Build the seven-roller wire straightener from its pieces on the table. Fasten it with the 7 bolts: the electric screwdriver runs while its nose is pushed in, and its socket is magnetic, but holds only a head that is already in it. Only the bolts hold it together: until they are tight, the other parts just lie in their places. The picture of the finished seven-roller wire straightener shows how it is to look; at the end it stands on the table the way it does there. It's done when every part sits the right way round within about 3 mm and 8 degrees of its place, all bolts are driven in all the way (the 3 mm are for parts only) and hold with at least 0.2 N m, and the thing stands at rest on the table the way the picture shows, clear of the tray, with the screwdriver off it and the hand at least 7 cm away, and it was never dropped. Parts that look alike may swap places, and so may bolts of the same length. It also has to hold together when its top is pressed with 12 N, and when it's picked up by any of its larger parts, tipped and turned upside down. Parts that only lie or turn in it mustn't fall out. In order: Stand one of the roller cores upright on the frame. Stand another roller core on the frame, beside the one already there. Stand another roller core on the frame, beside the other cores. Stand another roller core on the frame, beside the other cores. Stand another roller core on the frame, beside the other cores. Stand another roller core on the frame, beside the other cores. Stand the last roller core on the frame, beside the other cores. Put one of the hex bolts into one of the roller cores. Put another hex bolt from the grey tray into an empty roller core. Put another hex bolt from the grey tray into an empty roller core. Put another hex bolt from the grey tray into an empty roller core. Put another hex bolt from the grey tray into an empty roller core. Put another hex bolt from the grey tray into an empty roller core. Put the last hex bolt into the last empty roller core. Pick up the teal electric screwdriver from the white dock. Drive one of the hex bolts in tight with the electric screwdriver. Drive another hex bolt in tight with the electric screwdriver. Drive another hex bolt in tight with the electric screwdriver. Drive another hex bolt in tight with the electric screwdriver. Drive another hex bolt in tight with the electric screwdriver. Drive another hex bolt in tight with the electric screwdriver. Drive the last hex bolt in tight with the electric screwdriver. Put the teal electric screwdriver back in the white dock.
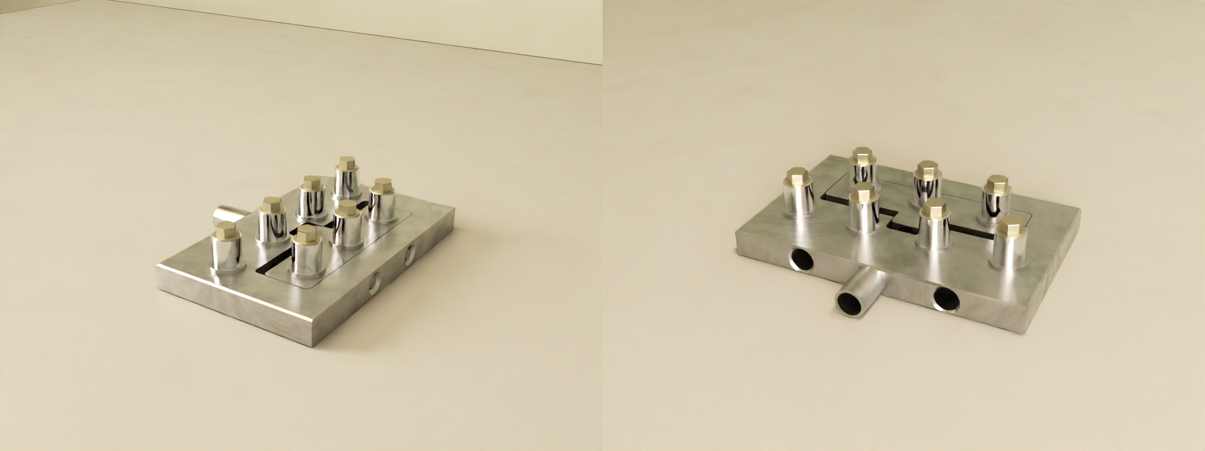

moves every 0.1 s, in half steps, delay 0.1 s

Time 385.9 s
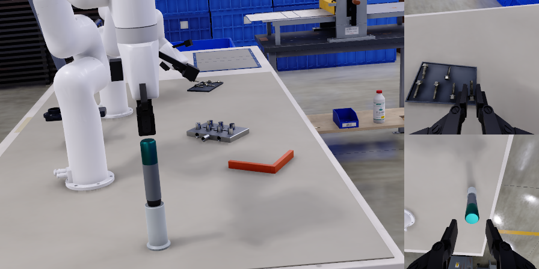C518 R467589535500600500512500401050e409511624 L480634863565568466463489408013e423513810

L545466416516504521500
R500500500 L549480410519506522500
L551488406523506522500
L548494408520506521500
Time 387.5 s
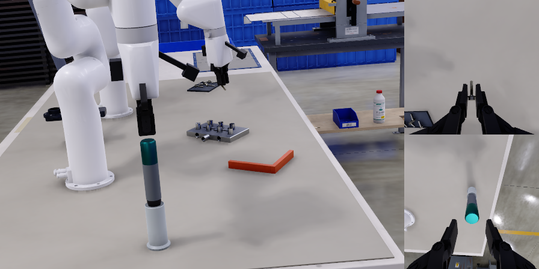C518 R467589535500600500512500401050e409511624 L509627786507600505446508416013e415511792

L491500396514508526500
L488498395514508526500
L484498395514506526500
L483500398513506525500
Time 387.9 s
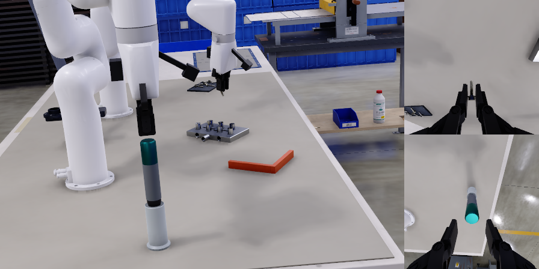C518 R467589535500600500512500401050e409511624 L507626764490598516441507420013e429513791

L483502393514508526500
L483504398514508526500
L481506394513506527500
L480508397512506526500e588568452
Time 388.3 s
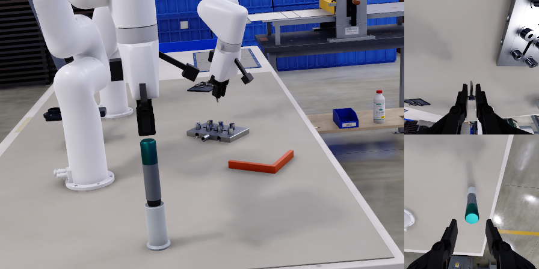C518 R467589535500600500512500401050e409511624 L503627740472592528435504424013e451523784

L482514409511504524500
L487518425509504520500
L492522452507504512500
L499520478
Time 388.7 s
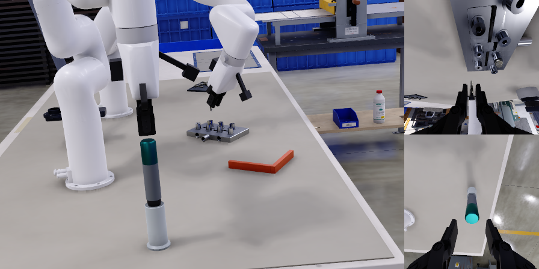C518 R467589535500600500512500401050e409511624 L499629722459584536433499426013e463537774

L498514492
hold
L499498498498500501500
hold
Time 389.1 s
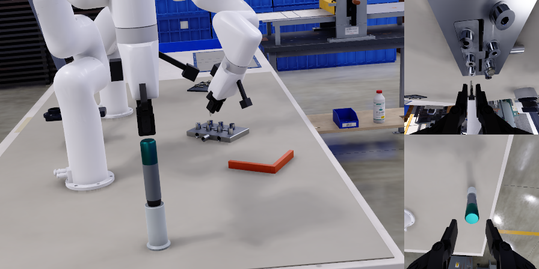C518 R467589535500600500512500401050e409511624 L499632720459583537432499426013e464538773

hold
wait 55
L500504500
L498508501
L498512501
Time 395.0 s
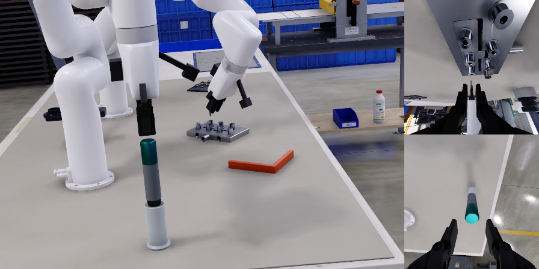C518 R467589535500600500512500401050e409511624 L499632720458583536432498426013e464538773

L499510498502500499500
L500510500
L499510498
L500510500
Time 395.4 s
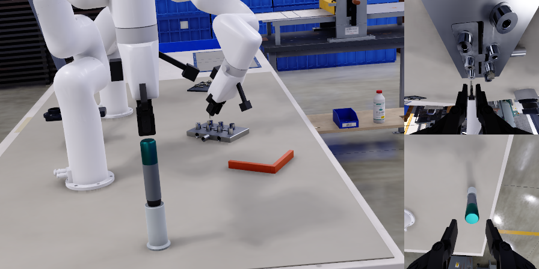C518 R467589535500600500512500401050e409511624 L499634720458583537432499426013e464539773

L500506500
L500504500
L501506502
L500508500
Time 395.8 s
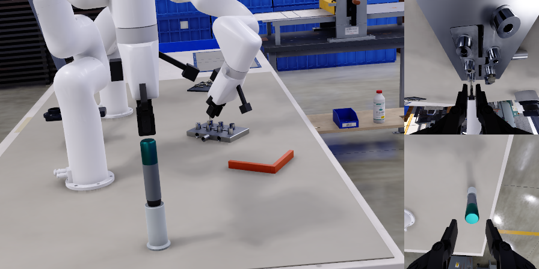C518 R467589535500600500512500401050e409511624 L499636720458583537432499426013e465539772

L500508500
L500510500
L500510500
L500512500
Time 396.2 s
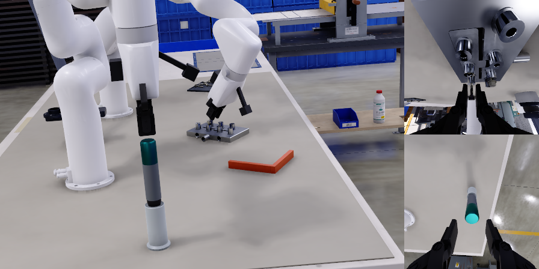C518 R467589535500600500512500401050e409511624 L499637720458583537432499426013e465540772

L500510500
L501510502
L500510500
L500508500
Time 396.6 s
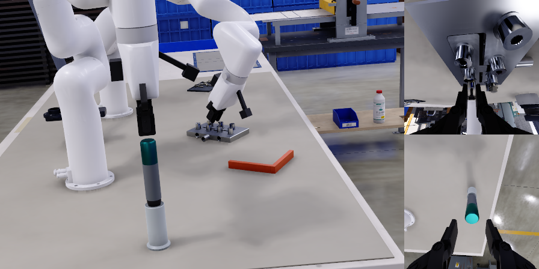C518 R467589535500600500512500401050e409511624 L499639720458583537432499426013e465541772

hold
hold
hold
hold
Le481490478
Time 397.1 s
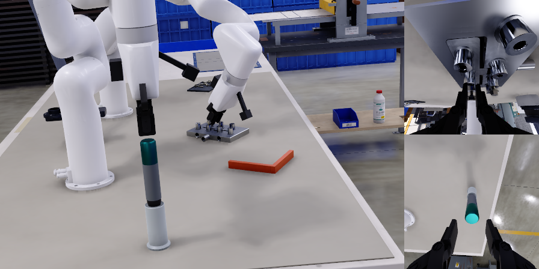C518 R467589535500600500512500401050e409511624 L499640720458583537432499426013e466541772

hold
hold
hold
hold
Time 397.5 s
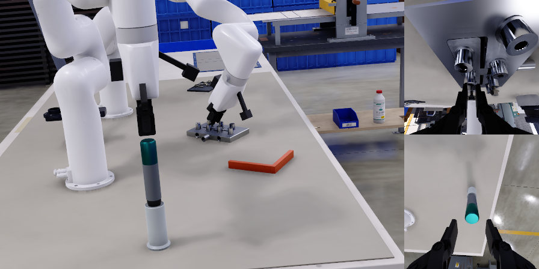C518 R467589535500600500512500401050e409511624 L499640720458583537433499426013e463540769

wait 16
L500500500500500500515
L500500500500500500510
hold
hold
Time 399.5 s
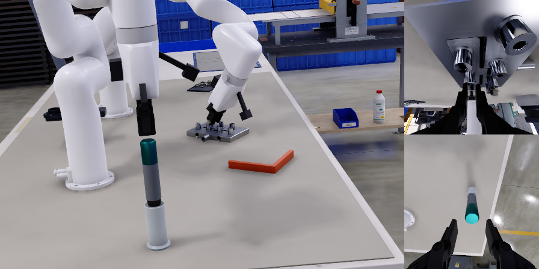C518 R467589535500600500512500401050e409511624 L499640720458583537432499426016e463540769

hold
hold
L500498500
L500486500
L500472504500500500496
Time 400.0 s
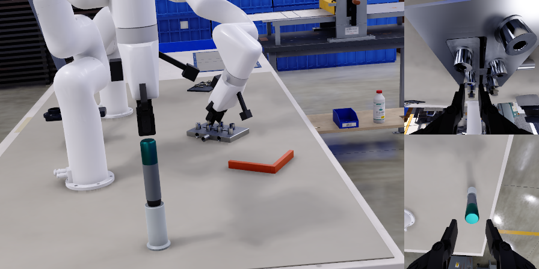C518 R467589535500600500512500401050e409511624 L499640720458583537432499426024e463539769

L501454518498500496500
L499450539495498491500
L499458569492496481500
L495476596489496476500
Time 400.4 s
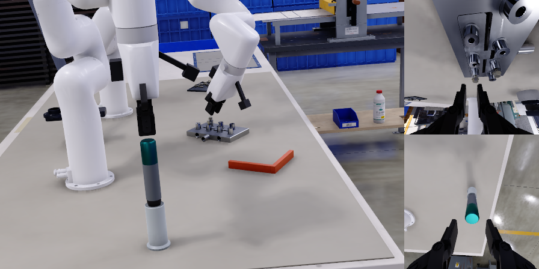C518 R467589535500600500512500401050e409511624 L499631726462586535433501426019e455529776

L493490609488494474500
L495494612487494473500
L495500612487494473500
L496504614486494474500
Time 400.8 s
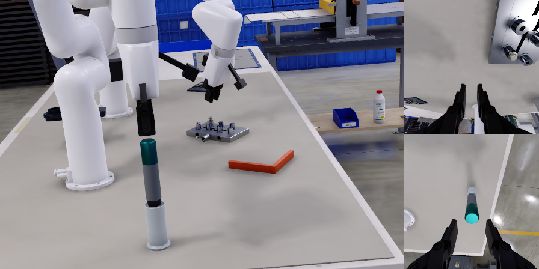C518 R467589535500600500512500401050e409511624 L498629748478594526436507423020e434515787

L494504610486496474500
L494502610487494473500
L494504610487494473500
L495504608486494474500
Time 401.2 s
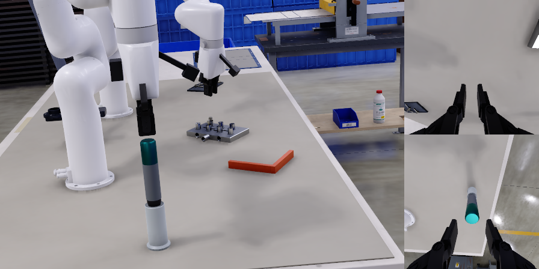C518 R467589535500600500512500401050e409511624 L497629772496599516441511420020e414511791

L494504610486494474500
L497502607486496474500
L494502606484496475500
L495502608484494475500
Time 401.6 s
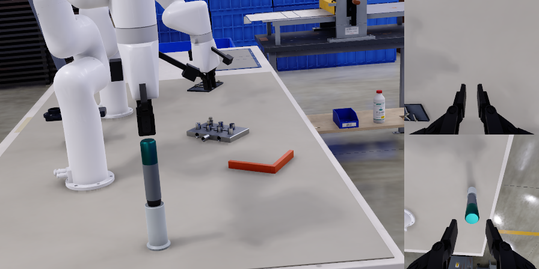C518 R467589535500600500512500401050e409511624 L497630794514599505446512416020e402511793

L496502609484494475500
L497502611485494472500
L497500607486494474500
L495502608484494475500
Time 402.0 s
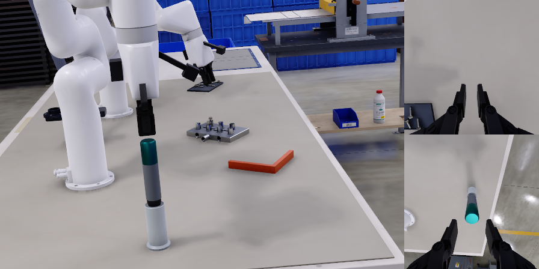C518 R467589535500600500512500401050e409511624 L496630814530595495451511413020e399511798

L497502611484494475500
L494504610485494476500
L493502613485494476500
L493504613482496476500
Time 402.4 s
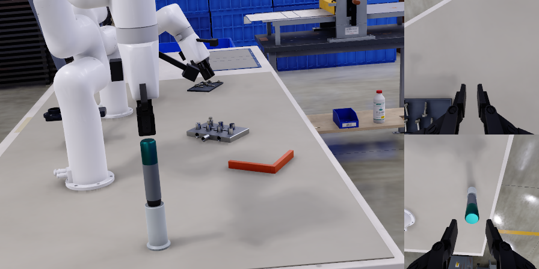C518 R467589535499600500512501401050e410511624 L496631840549586484457508410020e398514815

L493508613482496476500
L491512612483494477500
L489520602484494479500
L492526586486496483500
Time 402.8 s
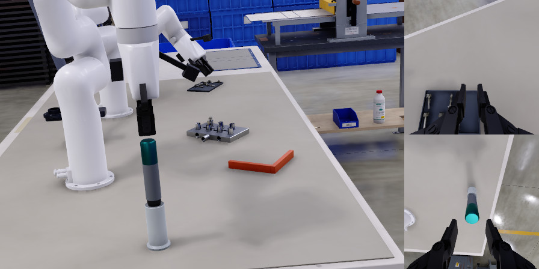C518 R467589535499600500512501401050e410511623 L495632862563573475460503408020e394522832

L494532556490496490500
L498526526
L498516508
hold
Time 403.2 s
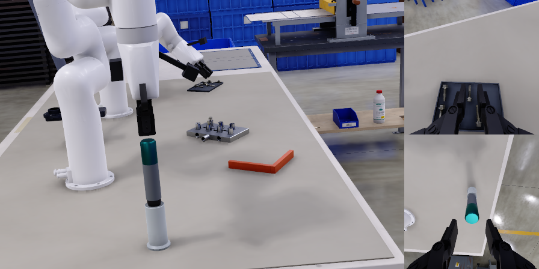C518 R467589535499600500512500401050e409511624 L494638872569567471462500408020e392530842

L500500500500500500500
hold
hold
hold
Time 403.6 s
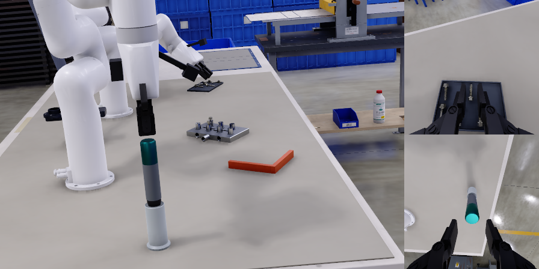C518 R467589535500600500512500401050e409511624 L494638873569567471462500408020e392530842

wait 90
L500490500
L500476500
L500458500
L500446500
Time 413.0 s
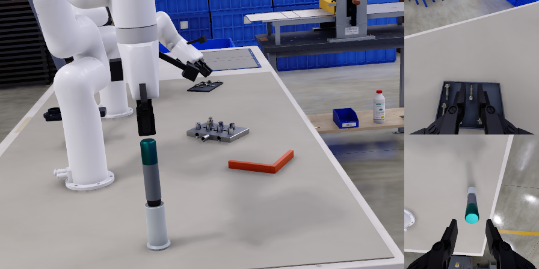C518 R467589535500600500512500401050e409511624 L494634873569567472462500407020e391527838

L500448500
L500462500
L500480500
hold
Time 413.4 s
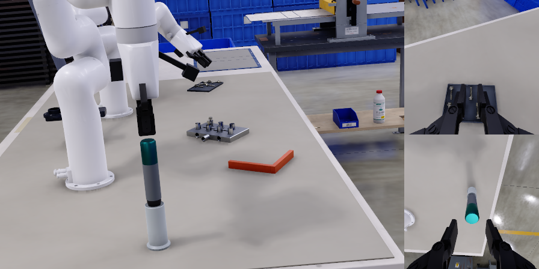C518 R467589535500600500512500401050e409511624 L494625873569567472462500407020e392523832

hold
hold
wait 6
L498498501502500499500
L497490504
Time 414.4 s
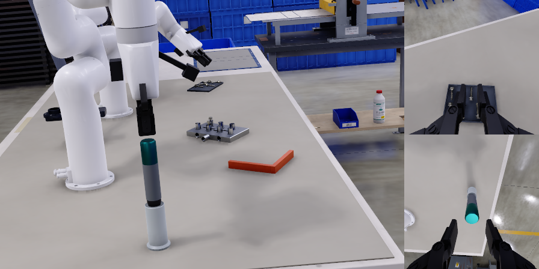C518 R467589535500600500512500401050e409511624 L494625873569567472462500408020e392523832

L495480512505498497500
L491466521507498496500
L484454525511498496500e497482461
L481444528513498495500
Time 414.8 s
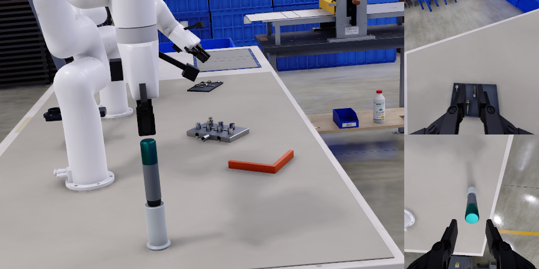C518 R467589535500600500512500401050e409511624 L492618876571567476463506407020e390520826

L477442529516498496500e501478447
L471444530515498499500e507476442
L472448524516500500500e518476440
L466456525515498503500e525478441
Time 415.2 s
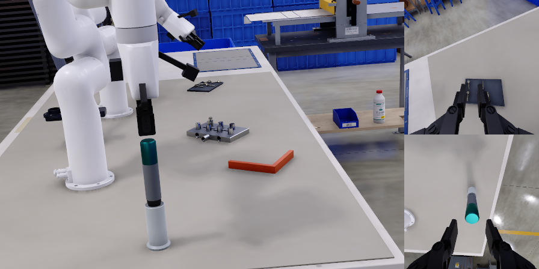C518 R467589535500600500512500401050e409511624 L488608882572568484465516408020e391517817

L467472516512500505500e536480449
L468486513509500509500e548482455
L470506507503502510500e555486468
L471522502499502510500e561490483
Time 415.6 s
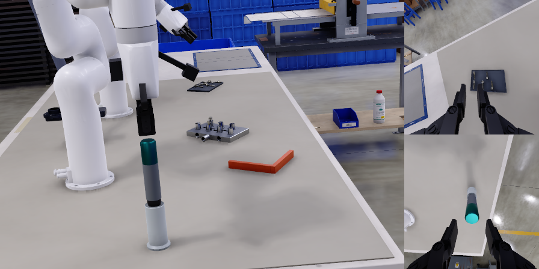C518 R467589535500600500512500401050e409511624 L480603885568573491464523409020e400512804

L472536499494502510500e559494495
L476546493490504508500e556498511
L477550492487502505500
L478554489483500502500
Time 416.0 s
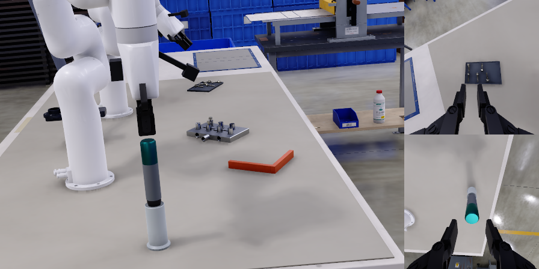C518 R467589535500600500512500401050e409511624 L475612884564576486462515409020e411511805

L483550486483500498500
L485544485484500495500e519508535
L492536486485500494500
L495530487485500493500
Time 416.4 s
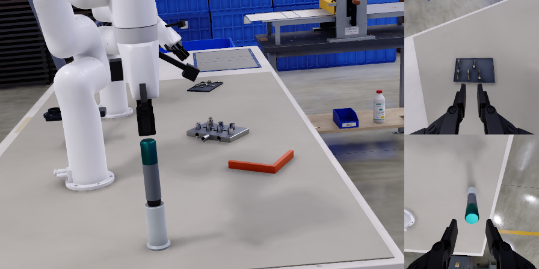C518 R467589535500600500512500401050e409511624 L472621882565572477462505408020e416513812

L495524487486500492500e498508530
L498512492492498493500
L499508494494498494500
hold
